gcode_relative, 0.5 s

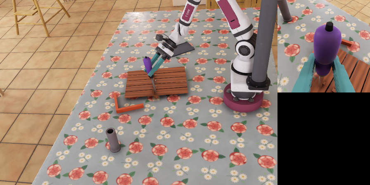R 423 3 154, 60 51 -61, 64 -77 -1, 29. Camera 111 1071 959, 26 -73 -64, -97 -22 -14

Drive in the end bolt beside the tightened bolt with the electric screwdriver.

G91 G1 X-8.8 Y-6.5 Z-4.6 A2.7 B-3.7 C-0.3 S19.7
